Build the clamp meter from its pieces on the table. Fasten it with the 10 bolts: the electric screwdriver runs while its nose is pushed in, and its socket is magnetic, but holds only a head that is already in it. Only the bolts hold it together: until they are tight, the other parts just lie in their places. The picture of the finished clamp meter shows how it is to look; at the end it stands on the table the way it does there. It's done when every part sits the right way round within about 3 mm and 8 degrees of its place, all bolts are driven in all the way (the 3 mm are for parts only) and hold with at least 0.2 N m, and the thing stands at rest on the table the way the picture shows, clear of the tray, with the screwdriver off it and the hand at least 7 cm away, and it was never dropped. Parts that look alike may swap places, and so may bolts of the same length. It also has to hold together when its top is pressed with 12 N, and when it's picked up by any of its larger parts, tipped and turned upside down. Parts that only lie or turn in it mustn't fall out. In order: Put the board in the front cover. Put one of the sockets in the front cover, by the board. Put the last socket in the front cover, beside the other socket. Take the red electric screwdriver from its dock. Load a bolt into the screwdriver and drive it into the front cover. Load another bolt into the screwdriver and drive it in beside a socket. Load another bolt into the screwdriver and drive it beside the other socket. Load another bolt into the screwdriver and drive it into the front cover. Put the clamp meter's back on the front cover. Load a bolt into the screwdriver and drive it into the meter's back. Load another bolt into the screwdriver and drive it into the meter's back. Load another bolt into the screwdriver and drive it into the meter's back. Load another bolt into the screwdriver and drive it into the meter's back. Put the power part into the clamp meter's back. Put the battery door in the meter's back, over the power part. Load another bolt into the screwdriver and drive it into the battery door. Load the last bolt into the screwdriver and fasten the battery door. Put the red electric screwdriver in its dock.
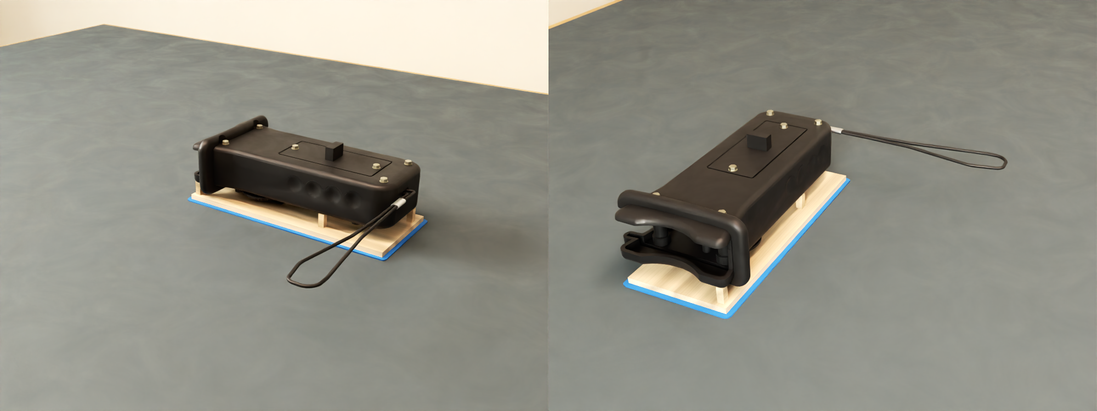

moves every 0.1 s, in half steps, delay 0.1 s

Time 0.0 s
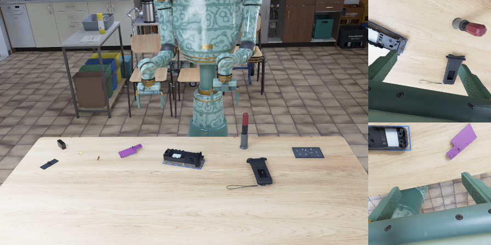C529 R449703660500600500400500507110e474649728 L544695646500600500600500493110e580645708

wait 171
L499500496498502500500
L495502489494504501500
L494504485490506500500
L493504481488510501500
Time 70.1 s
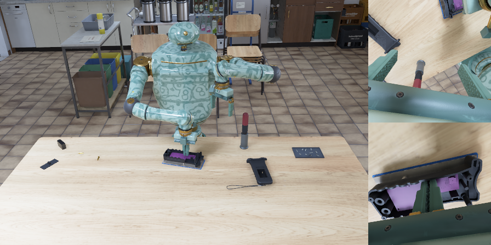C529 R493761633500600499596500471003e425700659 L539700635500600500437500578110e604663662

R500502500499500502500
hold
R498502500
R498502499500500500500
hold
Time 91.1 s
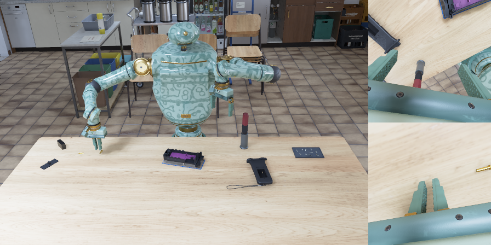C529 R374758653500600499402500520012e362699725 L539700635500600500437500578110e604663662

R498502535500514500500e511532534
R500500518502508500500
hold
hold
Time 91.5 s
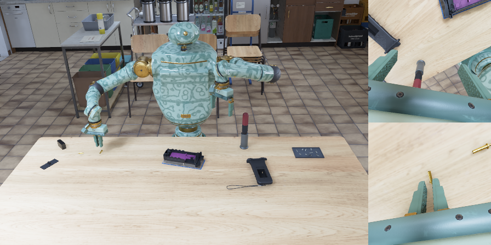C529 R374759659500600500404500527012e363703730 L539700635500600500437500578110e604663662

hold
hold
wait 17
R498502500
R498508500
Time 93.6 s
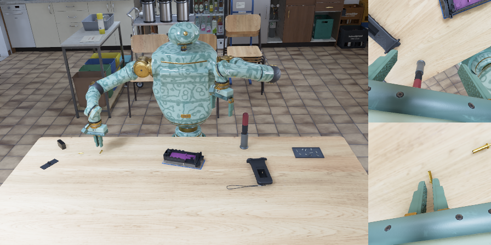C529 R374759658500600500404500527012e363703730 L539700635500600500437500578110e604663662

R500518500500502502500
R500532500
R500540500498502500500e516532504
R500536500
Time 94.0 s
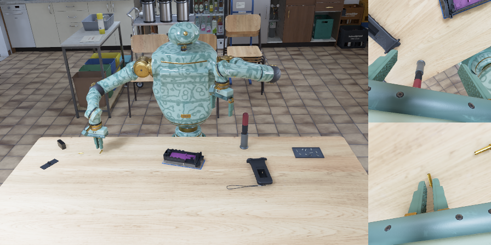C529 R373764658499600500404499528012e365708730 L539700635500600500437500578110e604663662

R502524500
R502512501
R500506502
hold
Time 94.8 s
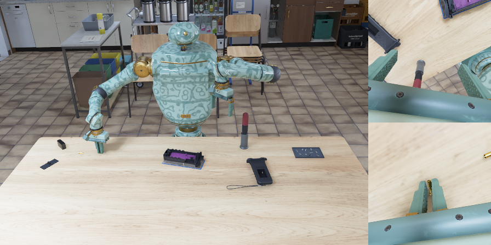C529 R374769658499600500404500528005e366710730 L539700635500600500437500578110e604663662

hold
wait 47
R499496502
R499490502
R502476500500496498500
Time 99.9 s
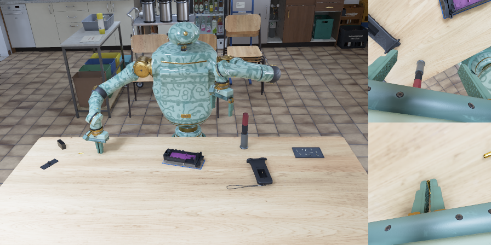C529 R373769658499600499404500528005e366710730 L539700635500600500437500578110e604663662

R505464497497490497500
R517460492495476495500
R528462487491458490500
R537466483485442487500
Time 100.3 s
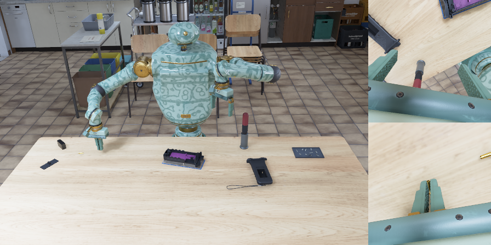C529 R375762657502600497402502519005e364706730 L539700635500600500437500578110e604663662

R543470481478432485500
R547472482474428486500
R551472479470426489500
R551474479467426492500
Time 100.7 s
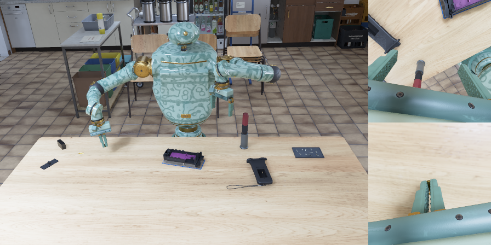C529 R386755653518597485408511462005e363704732 L539700635500600500437500578110e604663662

R548474478466426494500
R550476477462428495500
R552476477458430498500 L500498500500500500460
R553478481455432501500e510520508 L496498499500504500460
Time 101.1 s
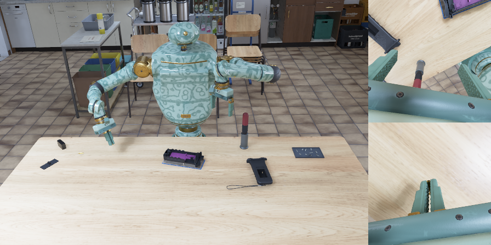C529 R397750647533590473444496417005e364705733 L539700635500600500437500578110e604663662

R553478481453434501500 L487500499500512500460
R551480481451436504500 L468500496500528500460
R551482479448438507500 L444500491500546500460
R552482479444440508500 L422500486500564500470
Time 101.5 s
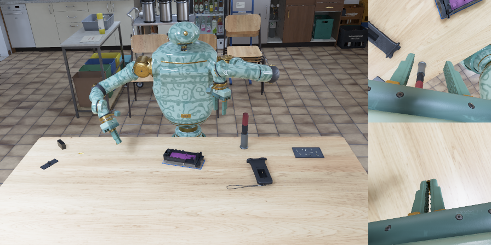C529 R408745643547580462491462408005e366709734 L534700634500600500450500587029e598662658

R551482479443444510500 L409500483500578500500
R552482479441446512500 L404504485500584502500
R556480478437448513500 L400512486499586502500
R559480479436452516500 L402518485499586502500
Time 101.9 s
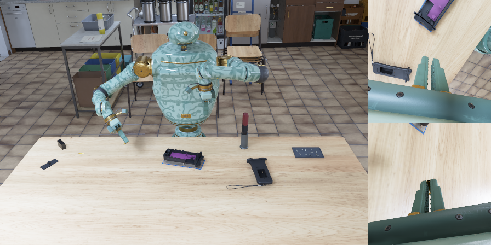C529 R420741637559566453531428438005e369714733 L514701631500600501508499600008e579658650

R557480480434454516500 L405518484500586502500
R555482480433458519500 L405520482499588502500e407502484
R552488477431462519500e529540493 L401522483499588502500
R551492479429464520500 L400524486498586500500
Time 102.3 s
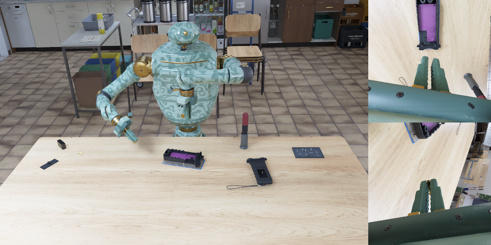C529 R431737633567551446553416486005e372718732 L495705627500600501562499579008e564657647

R551494481429468522500 L402528485498588500500
R551490481430474524500 L405528484499586502500
R551490483428476524500 L408536488499586502500
R549492482426480524500 L417542490499578502500
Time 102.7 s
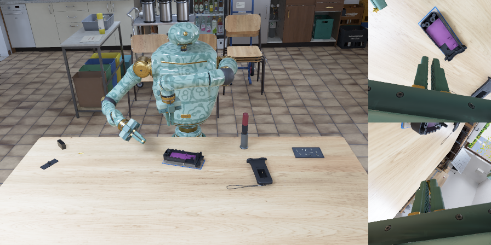C529 R444735628574530440564440549005e381729729 L471712624501600501599499515008e535659649

R547492482428484524500 L430546491500566502500
R543492483435488522500e550536492 L452544491500546502500
R538492487445492520500 L474536494498526500500
R527494493462496513500 L489528497498512500500
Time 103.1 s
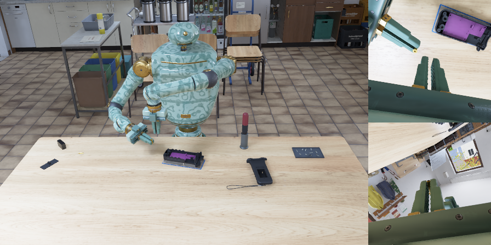C529 R452734624577514438564480575005e388735727 L458721622500600501597500474008e523663653

R514498497479498507500 L495518497
R504500499490498502500
hold
hold
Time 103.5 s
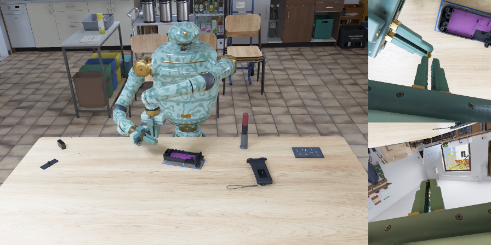C529 R456733623578507438562500578005e393738726 L456725621500600501595500469008e521666654

hold
hold
hold
L500500502
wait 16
L500502500
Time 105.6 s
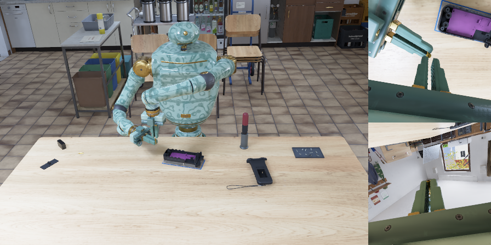C529 R456733623578507438562500578005e393738726 L456725621500600500595500469008e521666654

L498508499
L496512499
L496516501
L496516501
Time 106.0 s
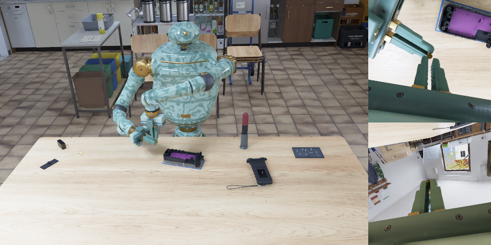C529 R456733623578507438562500578005e393738726 L455728621500600500595500469008e520668654

L498512500
L500506500
hold
L502502501498500500492
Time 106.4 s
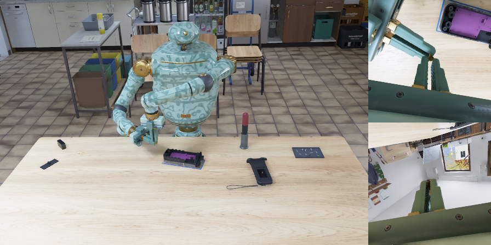C529 R456734623578508438562499578005e393738726 L455729621500600501595500469008e519669654

hold
L500500500500500500500
L500500500
hold
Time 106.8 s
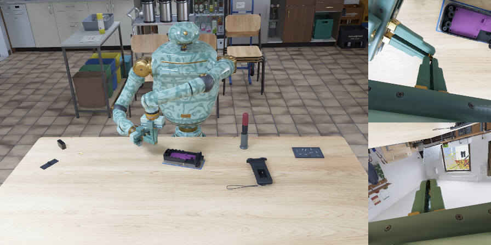C529 R456734623578508438563499578005e393738726 L455729621500600500595500469003e519668654

hold
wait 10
R502498501500500500515
R502498501500500500508
hold
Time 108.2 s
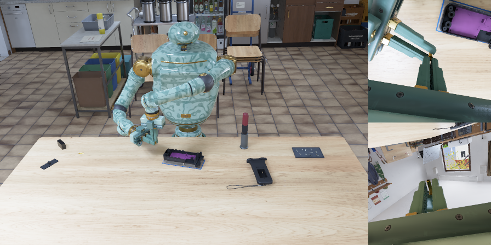C529 R456733623578508438563499578020e393738726 L455729621500600500595500469003e519669654

hold
R499500502
R495500505
R484498510504500499500 L503500503
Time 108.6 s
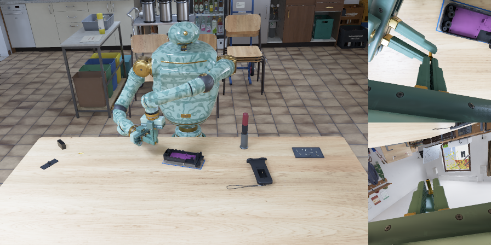C529 R456733623578508438562499578013e393738726 L455730621500600500595500469003e519669654

R465498517514500499500 L506504509
R446502524528504497500 L515512519
R430506525546508495500 L529524534
R418506526560510493500 L543538549e568524473
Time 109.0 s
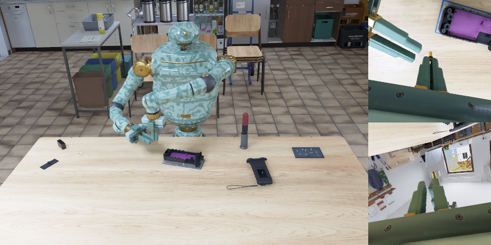C529 R447734627577516438564485575013e383730731 L457732624500600500595500469003e526669651

R412508528568514492500 L551548555
R410510528570520493500 L545554551
R408508527570526493500e445420511 L535556541
R407512525571530495500 L523548527
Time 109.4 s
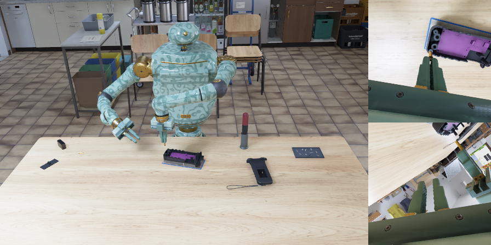C529 R427736633571542443570448549013e368713735 L467743635500600500595500469003e539676647

R403518526569534497500 L511528512
R402522528566540500500 L505512505
R403526532564544501500 L502504501
R403528532563546503500e482438500
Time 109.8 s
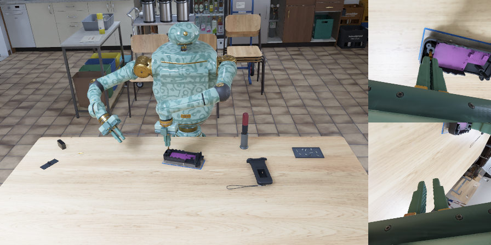C529 R406740639558567453574433497013e360696737 L470748637500600500595500469003e540679647

R400528531559550506500
R400526529555554507500
R402524528552556510500
R402524528548558513500
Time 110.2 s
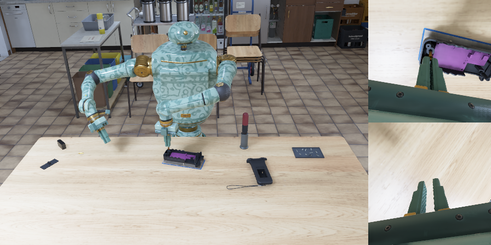C529 R385746646540586468564448443013e358684735 L470749637500600500595500469003e540679647

R402528530545560516500e493440471
R402532530542560519500e496424458
R402534530538562521500e501424446
R412528526532558523500
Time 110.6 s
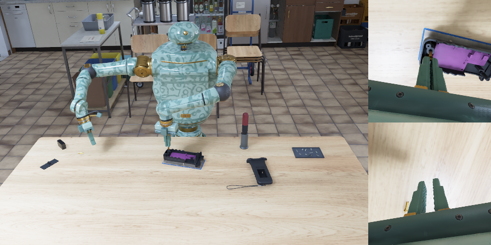C529 R363753653519597485532479408013e357670727 L470749637500600500595500469003e540679647

R423522523526552522500
R443516520517540518500
R466510512509524512500
R484504504504510507500
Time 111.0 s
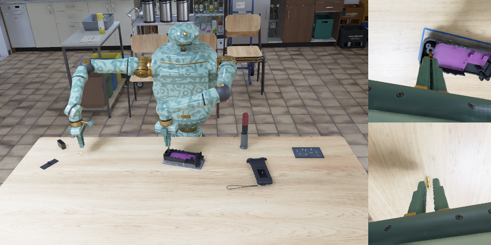C529 R349757657503600497501497400013e358664719 L470748637500600500595500469003e540679647

hold
R500498502500500500500
R500498502
hold
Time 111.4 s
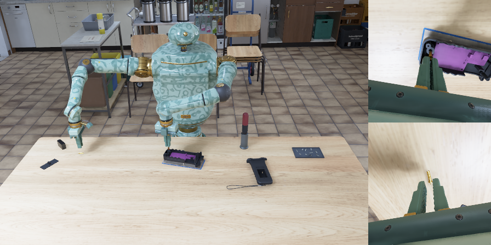C529 R347758658500600499496499400013e358663718 L470749637500600500595500469003e540679647

hold
hold
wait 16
L500502502
L500506502
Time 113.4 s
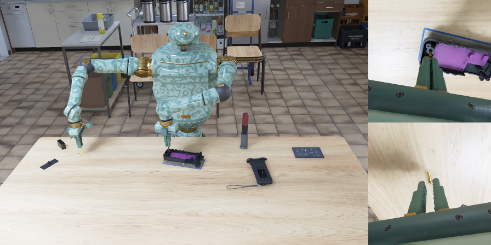C529 R347758658501600499496499400013e358663718 L470749637500600500595500469003e540679647

L500508502
L500510502
L500510500
L500510500
